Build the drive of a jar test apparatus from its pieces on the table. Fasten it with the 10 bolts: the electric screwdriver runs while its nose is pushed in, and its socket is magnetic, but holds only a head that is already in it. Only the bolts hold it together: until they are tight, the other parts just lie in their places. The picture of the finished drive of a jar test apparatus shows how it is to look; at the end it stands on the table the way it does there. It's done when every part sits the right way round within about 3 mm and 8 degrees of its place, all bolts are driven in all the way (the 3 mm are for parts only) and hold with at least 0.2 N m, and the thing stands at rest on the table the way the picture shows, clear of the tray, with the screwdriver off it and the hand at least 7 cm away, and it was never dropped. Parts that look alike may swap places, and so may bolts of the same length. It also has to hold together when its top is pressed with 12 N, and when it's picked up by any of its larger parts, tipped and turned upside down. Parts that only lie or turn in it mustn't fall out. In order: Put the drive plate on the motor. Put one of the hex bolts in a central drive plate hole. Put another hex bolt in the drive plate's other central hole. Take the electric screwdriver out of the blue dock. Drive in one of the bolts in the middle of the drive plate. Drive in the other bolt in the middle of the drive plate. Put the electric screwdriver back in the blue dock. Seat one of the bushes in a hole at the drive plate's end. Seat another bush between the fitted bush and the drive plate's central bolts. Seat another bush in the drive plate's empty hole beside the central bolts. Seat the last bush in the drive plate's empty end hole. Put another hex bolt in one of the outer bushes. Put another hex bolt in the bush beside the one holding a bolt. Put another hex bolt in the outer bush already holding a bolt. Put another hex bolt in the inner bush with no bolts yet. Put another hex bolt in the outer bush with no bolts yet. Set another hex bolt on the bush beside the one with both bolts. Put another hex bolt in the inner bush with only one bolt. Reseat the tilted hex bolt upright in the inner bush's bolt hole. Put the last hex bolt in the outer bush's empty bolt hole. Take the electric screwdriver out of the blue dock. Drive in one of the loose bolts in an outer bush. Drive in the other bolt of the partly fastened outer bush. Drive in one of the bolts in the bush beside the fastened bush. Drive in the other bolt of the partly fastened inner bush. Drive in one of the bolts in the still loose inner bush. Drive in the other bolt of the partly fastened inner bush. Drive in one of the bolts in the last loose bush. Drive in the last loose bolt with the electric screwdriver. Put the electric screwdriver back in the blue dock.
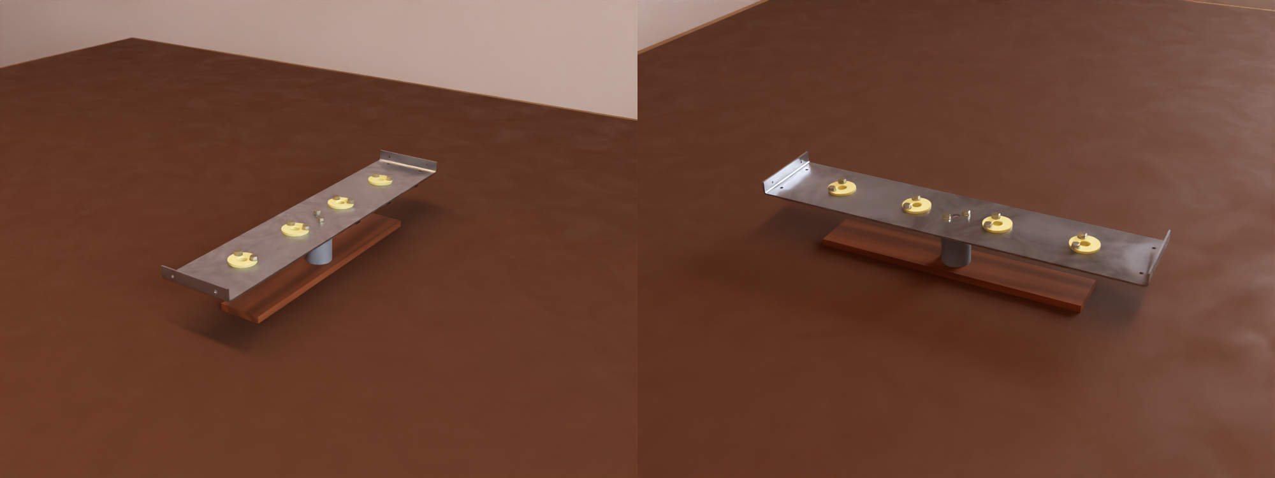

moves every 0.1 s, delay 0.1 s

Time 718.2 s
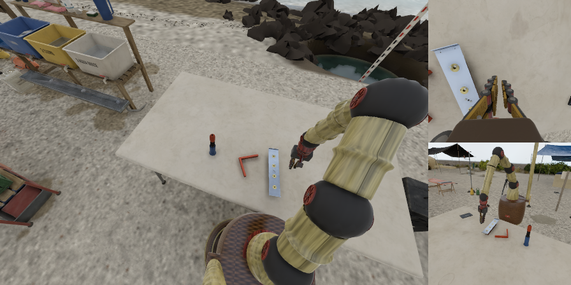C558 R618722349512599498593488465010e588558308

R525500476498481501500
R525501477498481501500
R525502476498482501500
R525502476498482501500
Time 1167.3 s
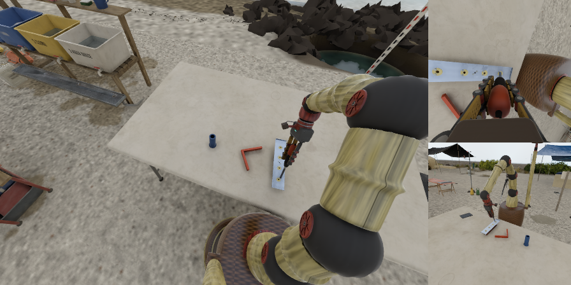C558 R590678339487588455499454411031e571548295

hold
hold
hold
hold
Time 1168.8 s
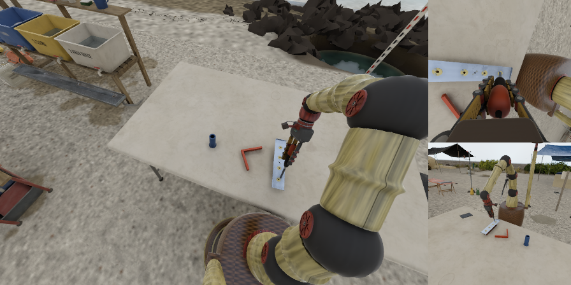C558 R590677339487588455499454411031e571548295

R496490491509493501500
R495491489511491501500
R496493489513490501500
R497493489513489501500
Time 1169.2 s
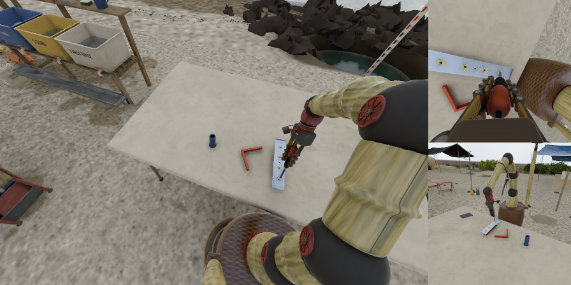C558 R589675336491594467510468406031e568542286

R497493488512489500500
R497493489512489499500
R496494489512489499500
R495494489512489499500
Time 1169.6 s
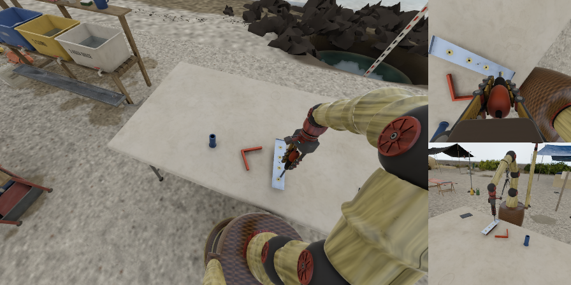C558 R588673332495599484526486404031e563536271

R496495489511490499500
R497495490510491498500
R498498493507494498500
R499501496504496499500
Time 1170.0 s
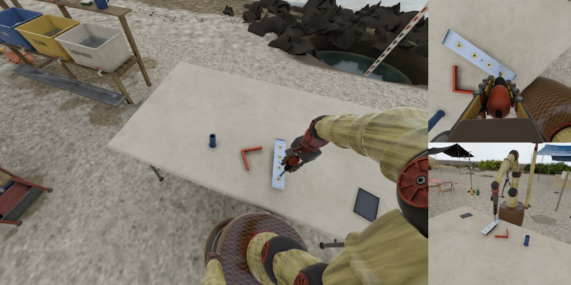C558 R586671328498600499539500408031e558533257

R500502498
hold
hold
hold
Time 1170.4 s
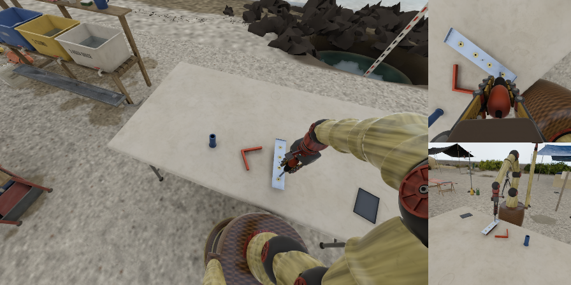C558 R586673328499600501541502409031e557532255

hold
hold
hold
hold
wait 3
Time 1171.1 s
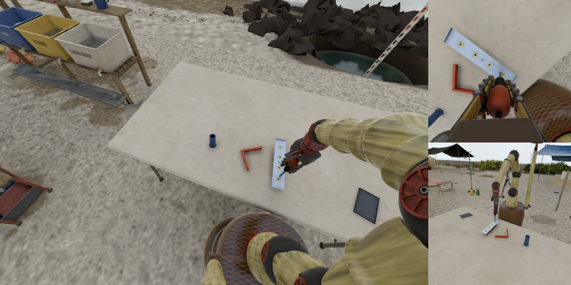C558 R586673328499600501541502409031e557532255

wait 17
R499498498
R496498497
R493499495
R493499495
R495500496
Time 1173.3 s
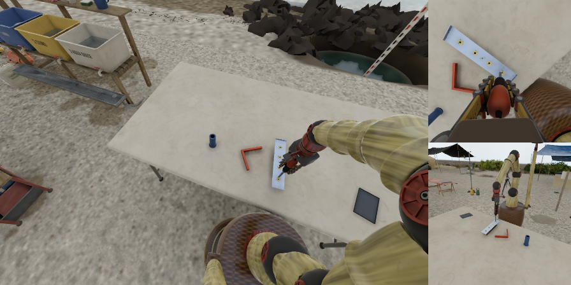C558 R584673326499600501541502409031e556532254

hold
hold
hold
hold
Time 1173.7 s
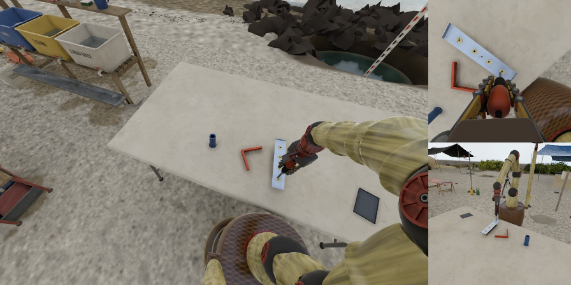C558 R583673326499600501541502409031e556532254

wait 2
R500499499
R501501500
R501502500501503500500
R501501500501511500500
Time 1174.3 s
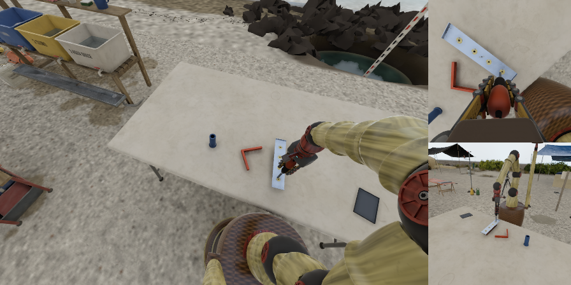C558 R583674326499600501541502409031e556532254

R500499499500517500500
R500500499500519500500
R500500498501519500500
R500500498501518500500
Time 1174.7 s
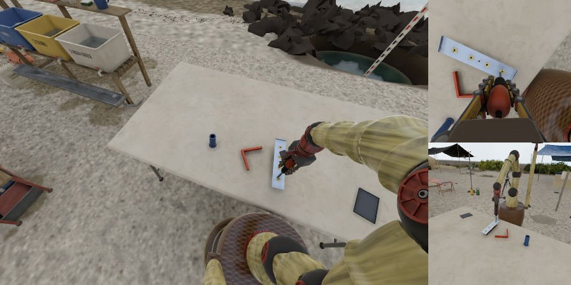C558 R583674327499600502517502402031e556532255

R500498499501515500500
R500498499500508500500
hold
hold
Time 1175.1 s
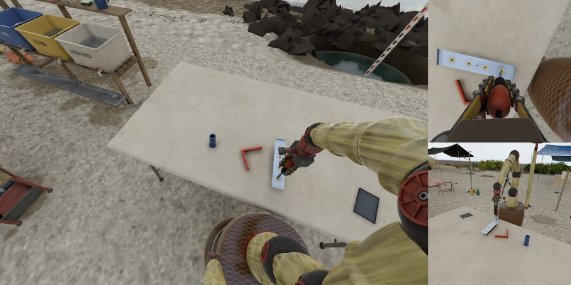C558 R583675326499600502500502400031e556532254

hold
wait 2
R500501499
R500504499
R500506499
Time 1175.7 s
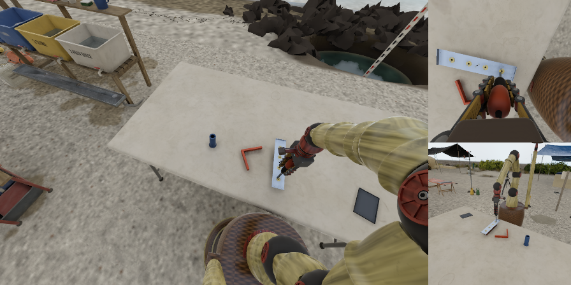C558 R583675326499600502500502400031e556532254

R500505499
R500504499
R500504498
hold
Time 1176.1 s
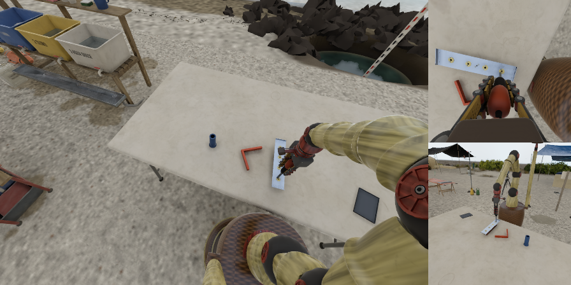C558 R583676327499600502500502400031e557533256

R500505498
hold
R500506499
hold
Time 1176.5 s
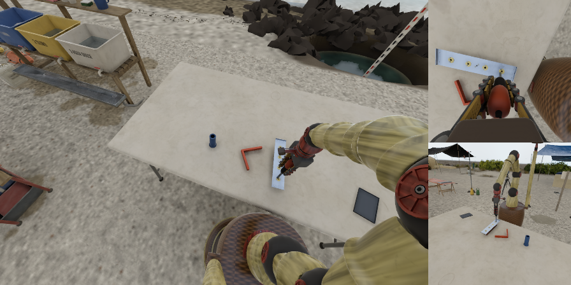C558 R584676327499600502500502400031e557533256

R500506498
R500507498
hold
R500508498
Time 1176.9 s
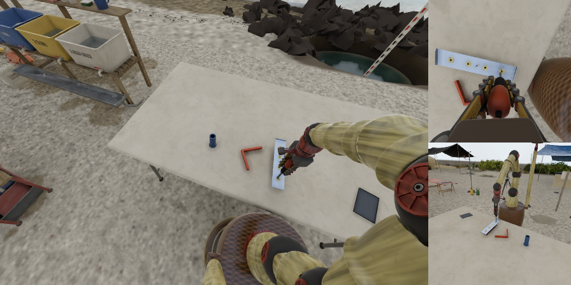C557 R584676327499600501500501400031e557533257

R500509498
hold
R500510498
hold
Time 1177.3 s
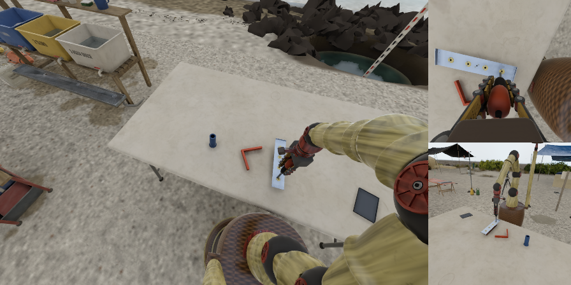C557 R584676327499600501500501400031e557533257

hold
R500511497
hold
R500512498
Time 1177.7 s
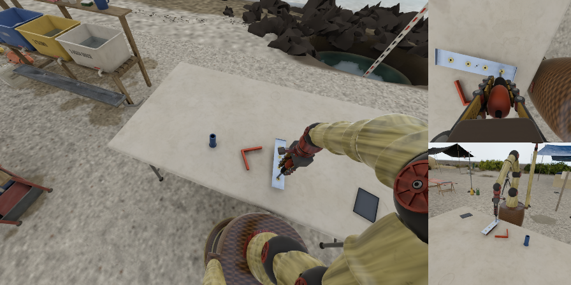C557 R584676328499600501500501400031e558533258

R499512498
R500513498
R500513498
R500513498
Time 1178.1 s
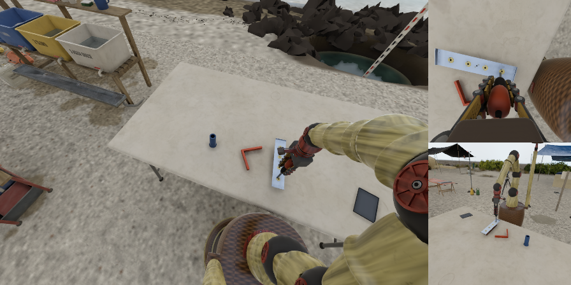C557 R584676328499600501500502400031e558533258

hold
R500514497
hold
hold
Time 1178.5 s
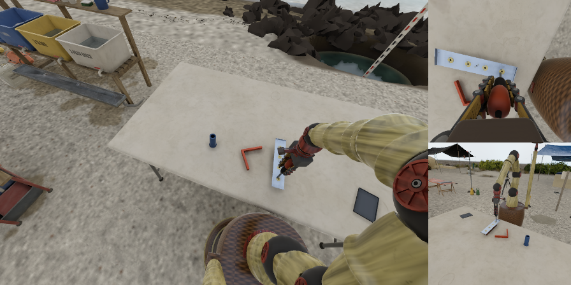C557 R584676328499600502500502400031e558533258

R500513498
hold
hold
hold
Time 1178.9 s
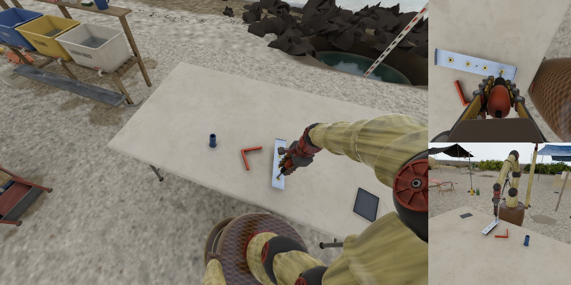C557 R584677328499600501500501400031e558533258

hold
hold
hold
hold
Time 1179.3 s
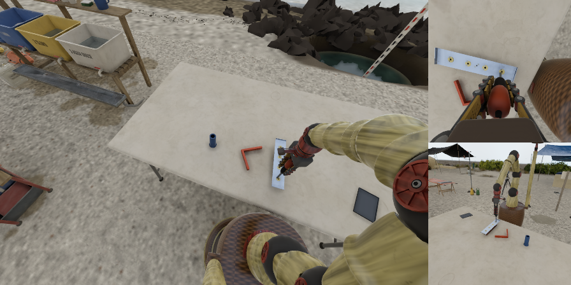C557 R584677328499600502501502400031e558533258

hold
hold
hold
hold
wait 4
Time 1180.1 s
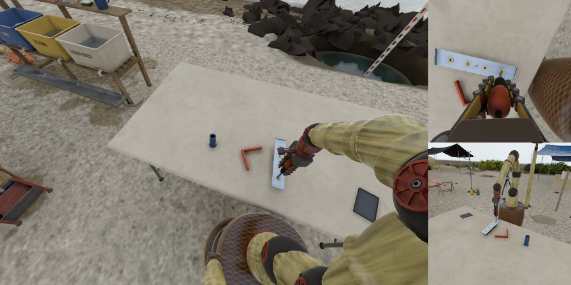C557 R584677328499600502500502400031e558533258

hold
hold
hold
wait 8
R500510497
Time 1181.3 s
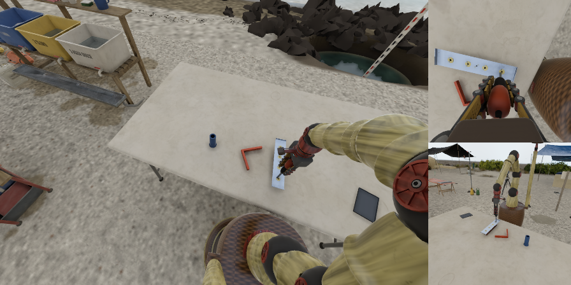C557 R584677328499600502500502400031e558533258

R500504498
R500499499
R501496503497500501500
R502496508493500502500
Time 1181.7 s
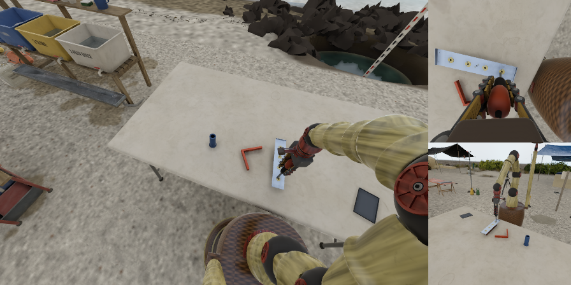C558 R584676327499600501500501400031e557533256

R504499513488500503500
R506500517485500504500
R506501519484500504500
R505502518485500504500
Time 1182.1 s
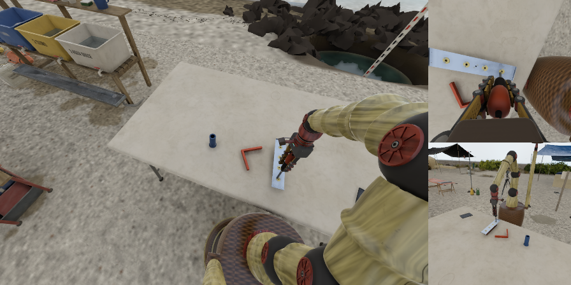C558 R585676332495598483501483401031e562536271

R504503516486500504500
R504502514488500503500
R503498509490500503500
R502495506493500502500
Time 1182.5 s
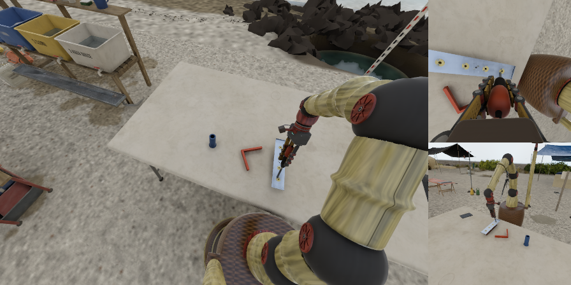C558 R586678339489592461503461408031e568544290

hold
R500498499499500500500
hold
hold
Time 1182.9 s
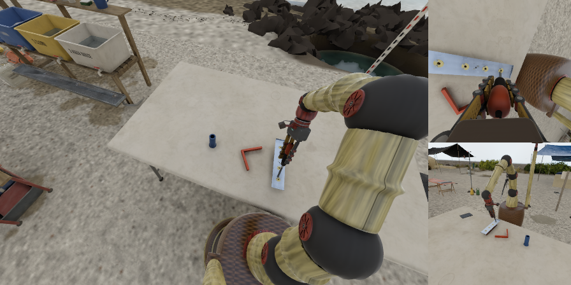C558 R587677340487589455503455411031e570547295

R500498500
hold
hold
hold
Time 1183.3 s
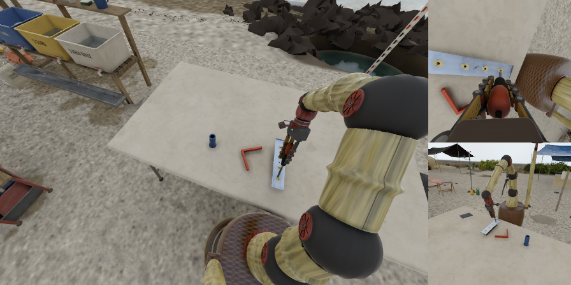C558 R587677340487588455503455411031e570547295

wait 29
R499494499
R498487500
R491481503502500499500
R481480508504500499500
R471482513505500499500
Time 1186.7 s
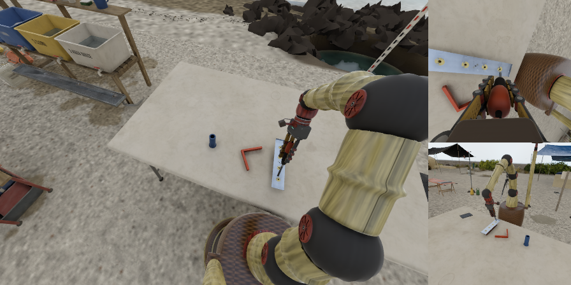C558 R585673341488589456503456410031e568545293

R463485517505500499500
R458488519506500499500
R456488521507500499500
R456488522507500499500
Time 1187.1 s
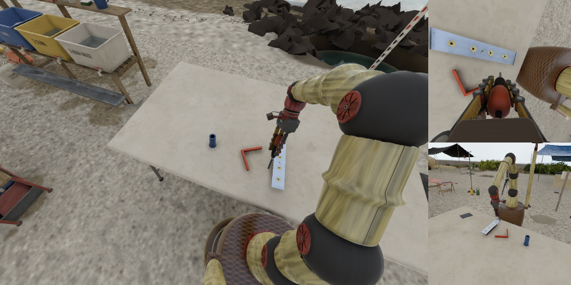C558 R571667348490592463503463407031e561541289

R455489522508501499500
R455490522508501499500
R456491522508500499500
R455491522507500499500
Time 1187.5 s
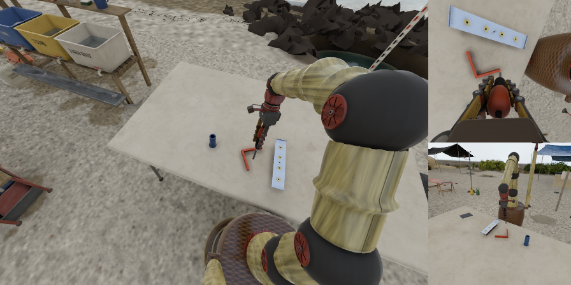C558 R551663357493596473501473404031e553540287

R455491522508500499500
R455490523508500499500
R455488523508500499500
R455488523508500499500
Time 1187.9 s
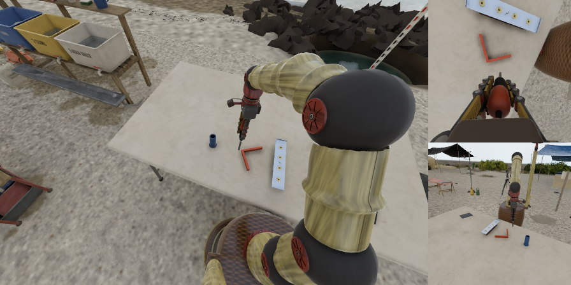C558 R532660367496599483501483401031e546539287

R457489523508500499500
R459491521507500499500
R461493520507501500500
R464496518507501500500
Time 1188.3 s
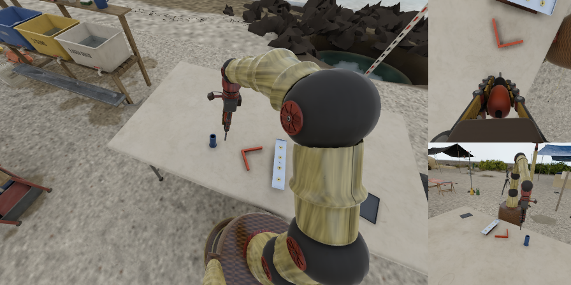C558 R513657376498600493501493400031e539541289

R470501514506500499500
R478505510
R487509505502500500500
R495508501
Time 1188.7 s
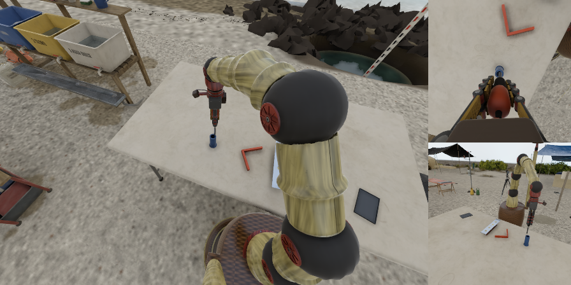C558 R500657383500600501501501400031e533543292

hold
hold
hold
hold
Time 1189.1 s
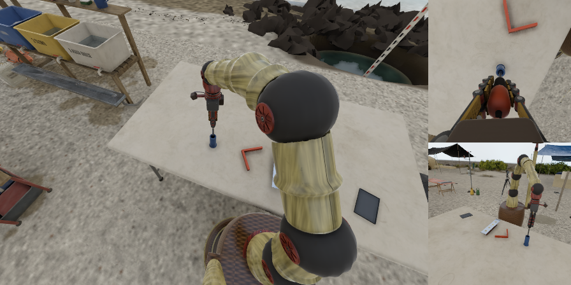C558 R498660383500600502500502400031e532544293

hold
hold
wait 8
R501497499501500500500
hold
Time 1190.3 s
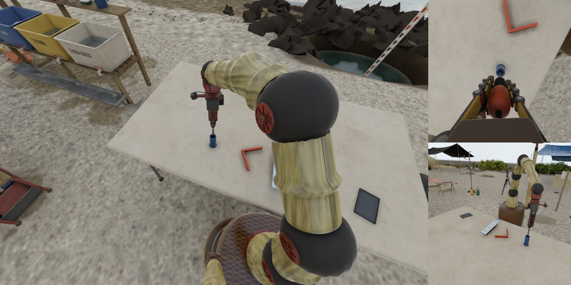C558 R498660383500600502500502400031e532544293

hold
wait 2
R501499499
R500506498
R500514497
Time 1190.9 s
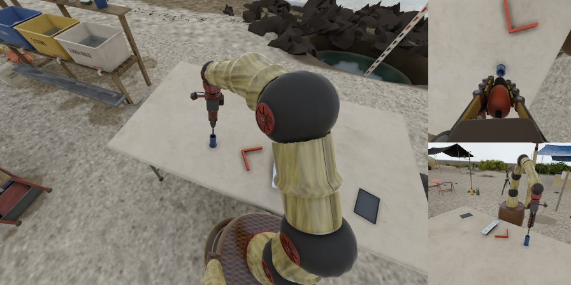C558 R498661383500600502500502400031e532544293

R500521498
R501523499
R501524499
R501522498
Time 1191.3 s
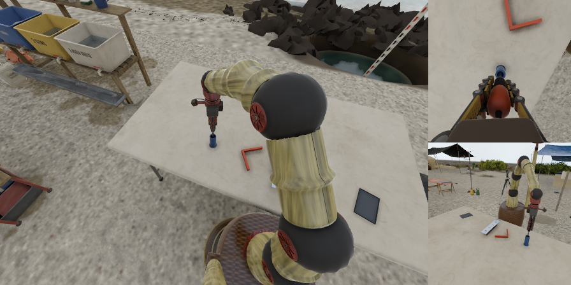C558 R498671383500600502500502400031e530547296

R502521497
R502520498
R501517498
R500514498
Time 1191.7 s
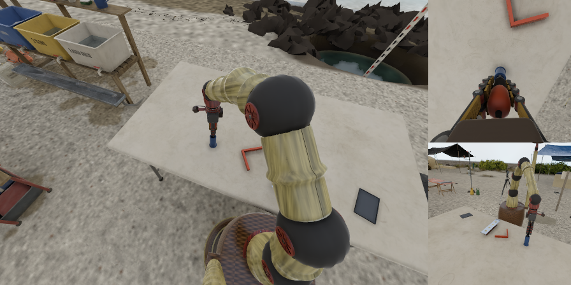C558 R498681383500600502500502400031e529550299

R500510498
R501506499
R501501499
R501500499500500500525
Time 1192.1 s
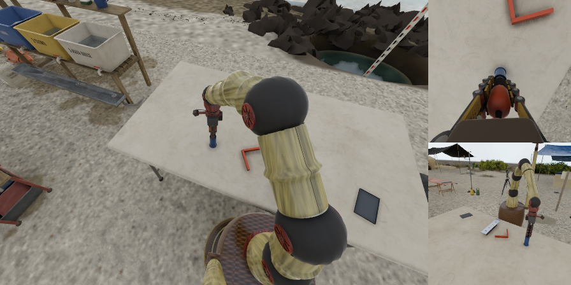C558 R498686383500600502500502400031e528553301

hold
hold
hold
hold
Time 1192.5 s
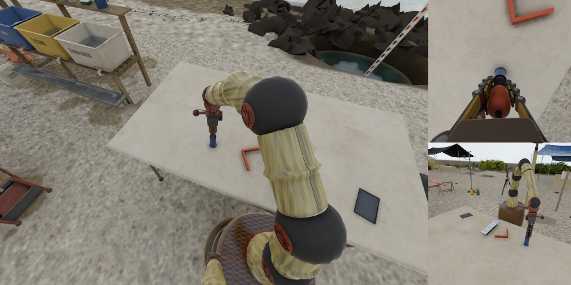C558 R498686383500600502500502400036e528553302

hold
hold
hold
hold
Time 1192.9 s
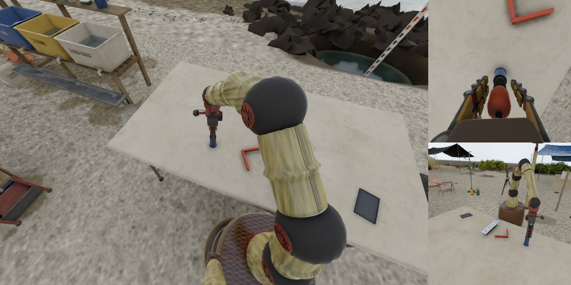C558 R498686383500600502500502400056e528553302

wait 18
R500496499
R500489499
R500480499
R501471498
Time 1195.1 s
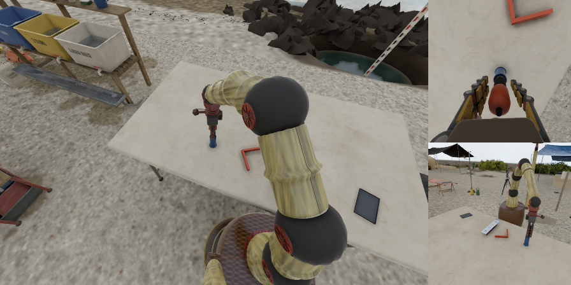C558 R498683383500600502500502400056e528552301

R501466499
R501463499
R500464499
R500467499
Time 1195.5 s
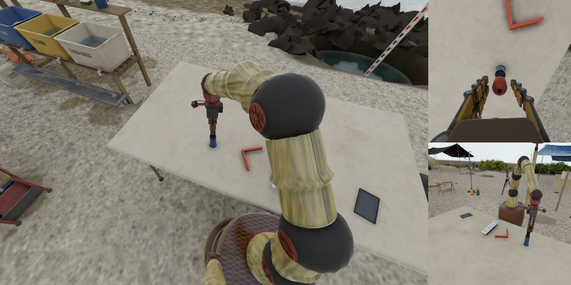C558 R498670383500600503500503400056e530547296

R501471500
R501478500
R501485499
hold
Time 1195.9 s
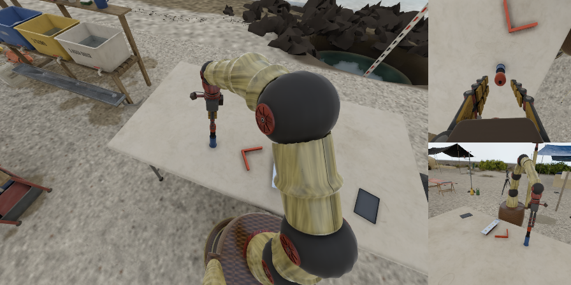C558 R498659383500600503500503400056e532544292

R501496499
hold
hold
hold
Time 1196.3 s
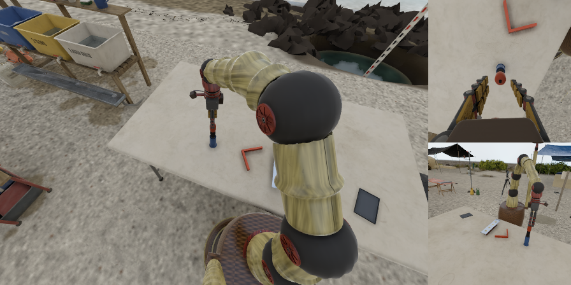C558 R498658383500600502501502400056e532543292

hold
hold
hold
hold
